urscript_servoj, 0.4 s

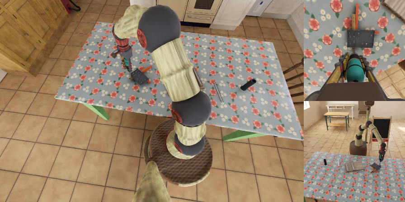R joints -13 23 23 81 3 55 73, 640 155 923, -3 3 -100, -88 -47 1, 34. Torso joints 154. Base. Camera 34 174 1622, 38 -13 -91, -31 -95 0
servoj([-0.2290, 0.4000, 0.3955, 1.4190, 0.0529, 0.9515, 1.2789])
rq_move(189)
set_torso([0.154])
set_base([0.000, 0.000, 0.0000])

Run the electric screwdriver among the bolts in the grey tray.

servoj([-0.2291, 0.3971, 0.3928, 1.4196, 0.0508, 0.9620, 1.2811])
rq_move(254)
